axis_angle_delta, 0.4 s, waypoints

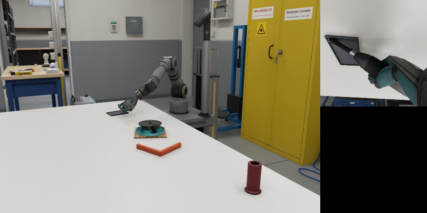R 571 259 63, 89 -44 -7, 12 39 -91, 0, tips 14 38 101, 17 43 102, 4 33 100. Base. Camera 992 1836 448, -38 -89 -23, -92 39 -1

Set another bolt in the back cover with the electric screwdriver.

position: 0.0 0.2 -0.7; rotation: 0.13 0.90 0.41 12.4; thumb: 0.6 2.8 -1.7; index: -0.1 -2.3 -1.4; middle: 0.0 -0.1 -0.1
